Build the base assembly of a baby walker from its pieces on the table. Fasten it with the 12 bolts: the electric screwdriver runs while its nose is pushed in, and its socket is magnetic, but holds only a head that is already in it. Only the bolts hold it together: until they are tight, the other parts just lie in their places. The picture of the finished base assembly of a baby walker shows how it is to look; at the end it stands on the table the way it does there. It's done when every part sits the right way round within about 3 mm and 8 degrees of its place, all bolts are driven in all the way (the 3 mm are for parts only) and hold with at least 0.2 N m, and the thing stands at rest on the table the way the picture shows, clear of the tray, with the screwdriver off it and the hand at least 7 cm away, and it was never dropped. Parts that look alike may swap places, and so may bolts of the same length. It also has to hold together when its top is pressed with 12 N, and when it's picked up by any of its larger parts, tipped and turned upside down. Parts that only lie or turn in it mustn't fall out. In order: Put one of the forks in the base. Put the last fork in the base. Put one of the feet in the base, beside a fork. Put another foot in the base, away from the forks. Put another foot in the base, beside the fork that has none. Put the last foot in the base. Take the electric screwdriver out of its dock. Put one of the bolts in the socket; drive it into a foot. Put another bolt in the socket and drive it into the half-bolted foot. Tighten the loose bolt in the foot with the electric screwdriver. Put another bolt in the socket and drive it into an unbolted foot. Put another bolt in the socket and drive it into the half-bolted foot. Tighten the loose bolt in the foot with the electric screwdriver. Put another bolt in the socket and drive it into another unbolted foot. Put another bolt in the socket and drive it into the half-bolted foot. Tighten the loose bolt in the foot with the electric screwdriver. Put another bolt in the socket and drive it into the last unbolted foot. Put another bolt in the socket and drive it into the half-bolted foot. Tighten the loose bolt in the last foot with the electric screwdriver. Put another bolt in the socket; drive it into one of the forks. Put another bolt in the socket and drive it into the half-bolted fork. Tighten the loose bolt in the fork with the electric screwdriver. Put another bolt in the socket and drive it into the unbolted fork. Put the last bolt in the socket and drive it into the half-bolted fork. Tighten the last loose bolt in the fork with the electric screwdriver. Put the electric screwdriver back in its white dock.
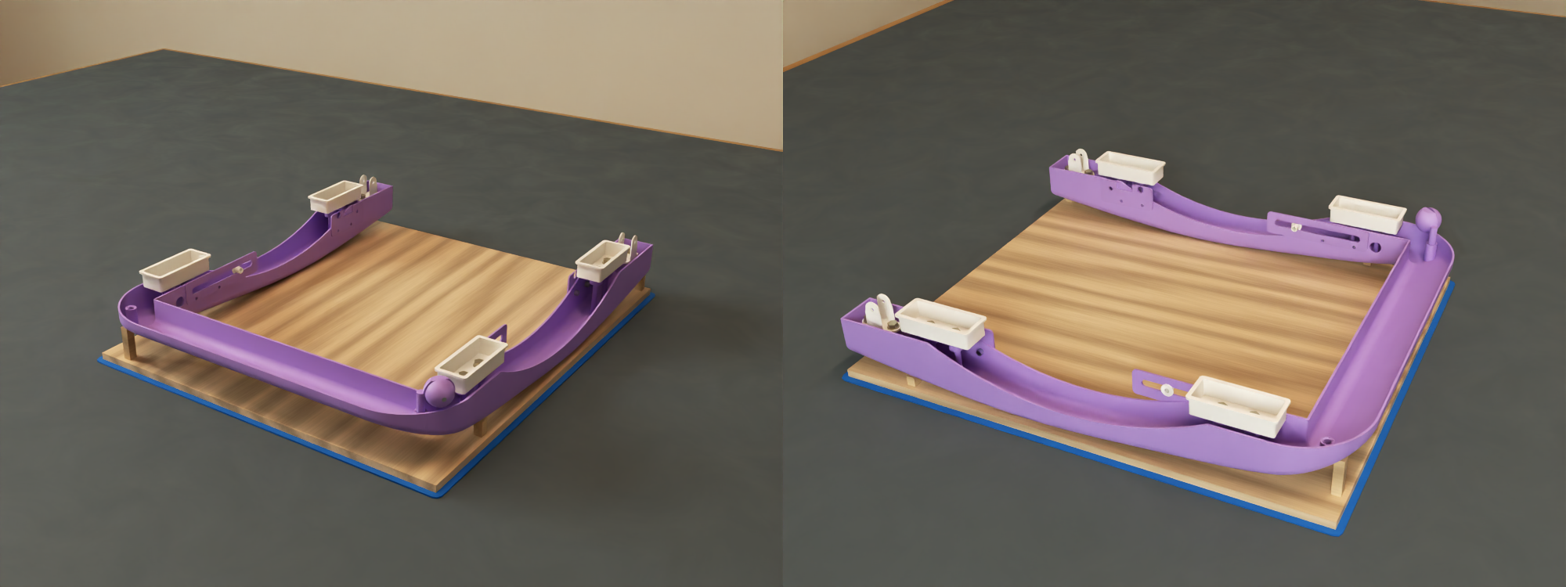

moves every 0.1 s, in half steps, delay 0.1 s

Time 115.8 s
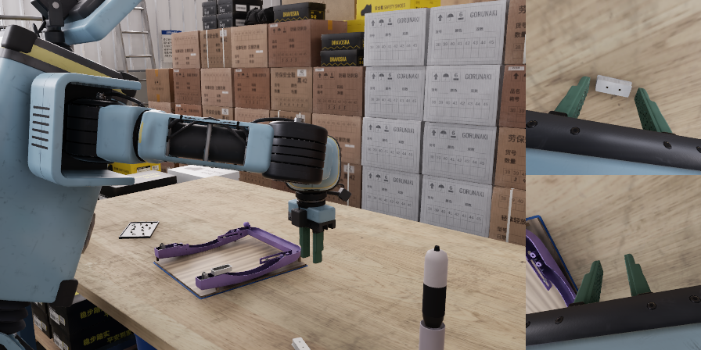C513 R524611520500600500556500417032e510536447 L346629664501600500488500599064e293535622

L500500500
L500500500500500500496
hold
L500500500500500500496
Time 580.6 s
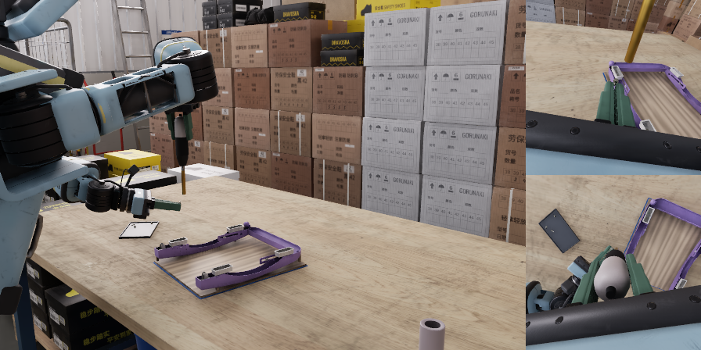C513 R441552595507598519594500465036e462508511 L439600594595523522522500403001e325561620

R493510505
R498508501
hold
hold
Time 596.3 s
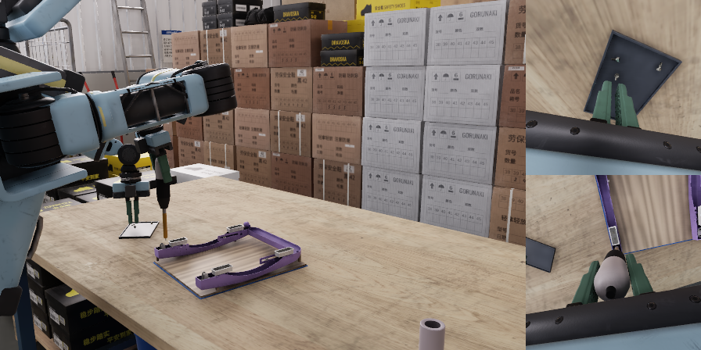C513 R434574568517598512556500417036e472513501 L394624636503599484599500516008e325536627

hold
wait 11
R497502499 L502504499
R497510499 L504512499
R498516501 L503520497
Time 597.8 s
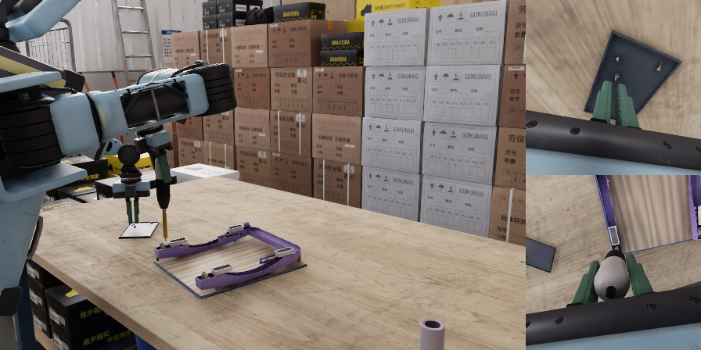C513 R434574568517598512556500417036e472514501 L394625636503599484599500516008e326537626

R498516501 L501518497
R498514501 L502514499
R497512499 L502508499
R499510498
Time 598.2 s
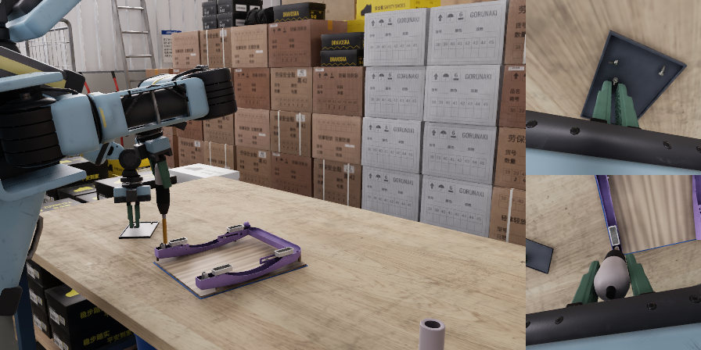C513 R433578568517598512556500417036e472516502 L394629635503599484599500516007e327539626

R500506500
R500502500 L498502501
hold
hold
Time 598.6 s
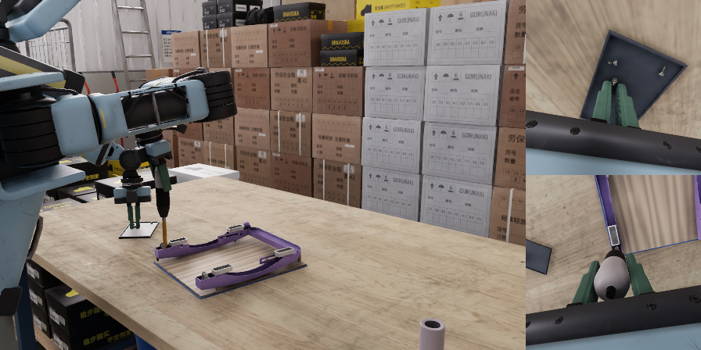C513 R433579568517598512556500417036e472517502 L394629635503599484599500516007e327539626

hold
L500502500500500500492
hold
hold
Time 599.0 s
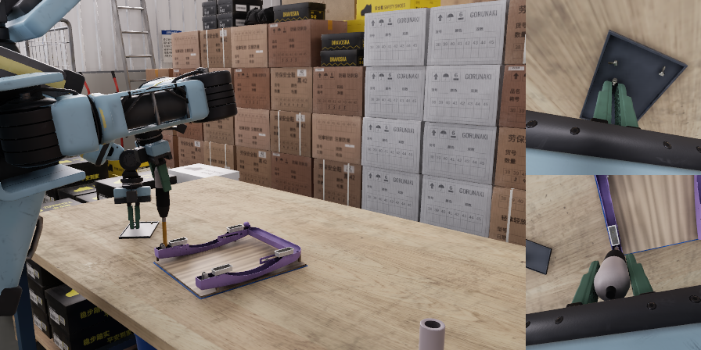C513 R433579568517598512556500417036e472517502 L394629635503599484599500516002e327539626

hold
L500502500
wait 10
R501500502
R503500503
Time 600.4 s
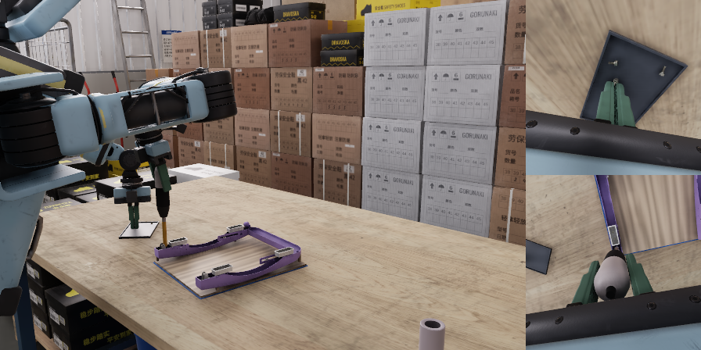C513 R433579568517598512556500417036e472517502 L394629635503599484599500516001e327539626

hold
hold
R498498501
R495498498
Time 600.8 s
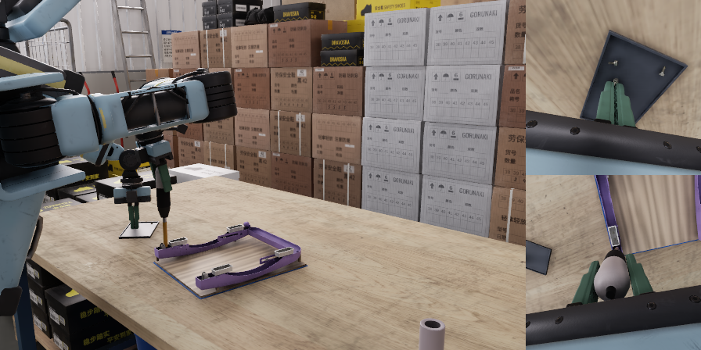C513 R434580568517598512556500417036e472517502 L394629635503599484599500516001e327539626

R499496496
R506496498
R504498500
R499498503
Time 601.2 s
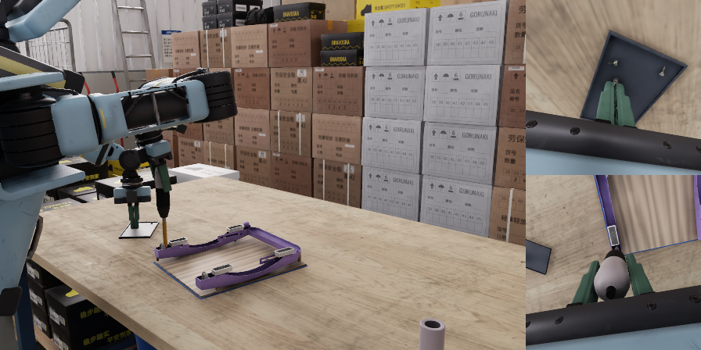C513 R434579568517598512556501417036e473517502 L394629635503599484599500516001e327539626

hold
hold
hold
hold
hold
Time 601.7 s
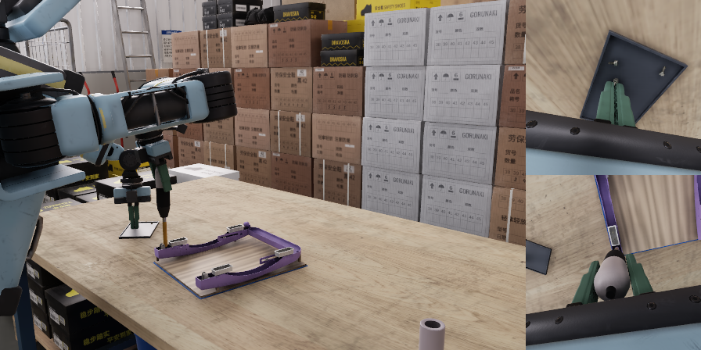C513 R434579568517598512556500417036e472517502 L394629635503599484599500516001e327539626

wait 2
R500500500
R499502498
R499504498
R500504500
R502502499
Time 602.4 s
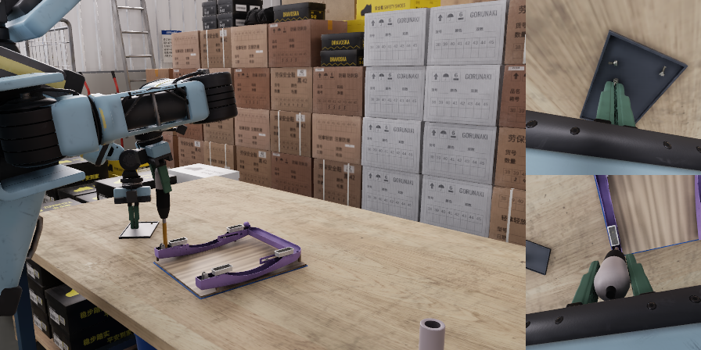C513 R434580568517598512556500417036e472517502 L394629635503599484599500516001e327539626

R501500497
R500500500
R501500504
R499500503e497494503
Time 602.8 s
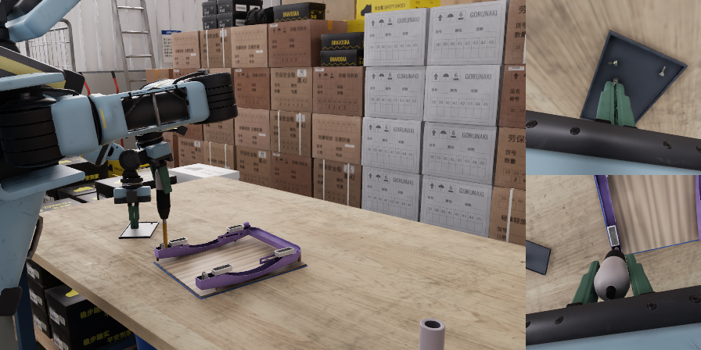C513 R434581568517598512556500417036e472518502 L394629635503599484599500516001e327539626

R497500497
hold
R500500500
hold
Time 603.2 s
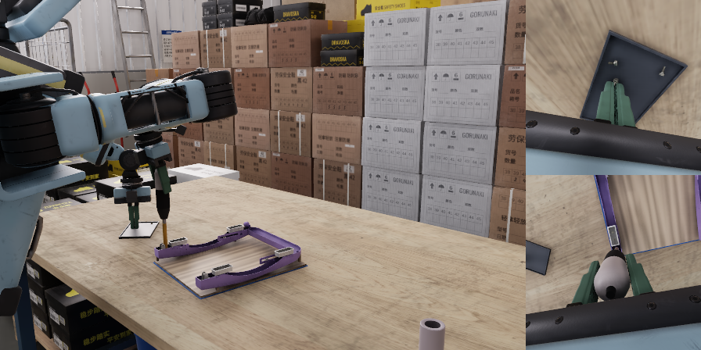C513 R433581568517598512556500417036e472517502 L394629635503599484599500516001e327539626

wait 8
R500502500
hold
R500504500
R500508500
R502510499
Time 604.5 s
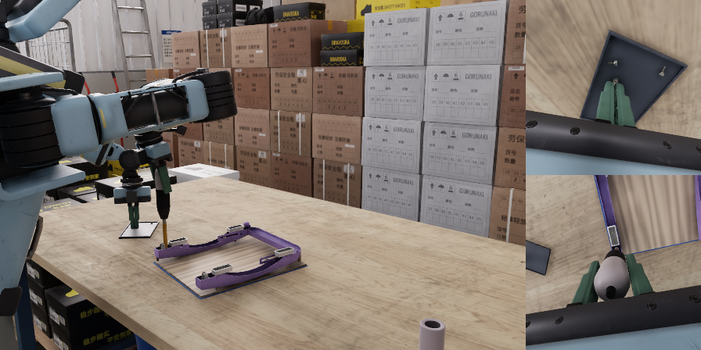C513 R433581568517598512556500417036e472517502 L394629635503599484599500516001e327539626

R502510499
hold
hold
R500506500
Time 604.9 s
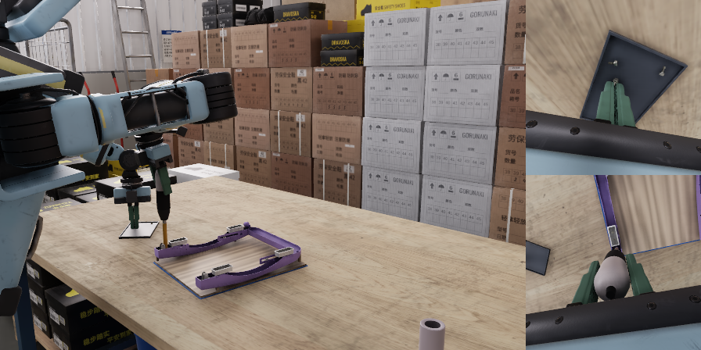C513 R434581568517598512556501417036e472517502 L394629635503599484599500516001e327539626

hold
hold
hold
R502506499
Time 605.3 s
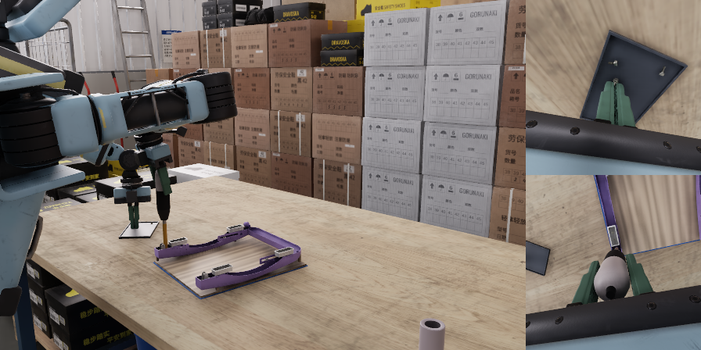C513 R434581568517598512556500417036e472517502 L394629635503599484599500516001e327539626

hold
hold
hold
R502502499
